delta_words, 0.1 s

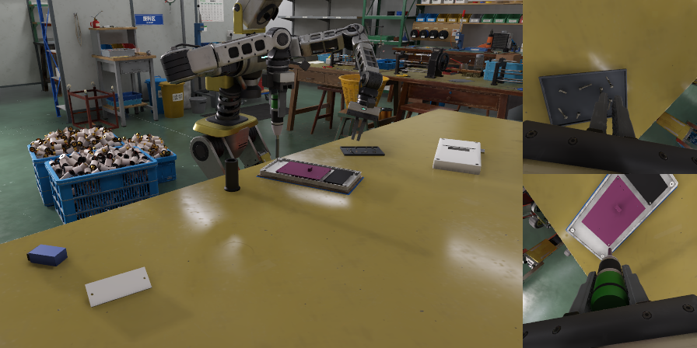R 48 279 1245, 1 100 -1, 47 -1 -89, 37. L 349 430 1497, -22 97 -11, -94 -18 29, 9. Base. Camera 490, 0 36 93, 100 0 0

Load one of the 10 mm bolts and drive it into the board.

R left 1 down 13 tipaway 0 close 10 L right 5 down 14 away 4 tipaway 5 ccw 6 tipright 8 close 1
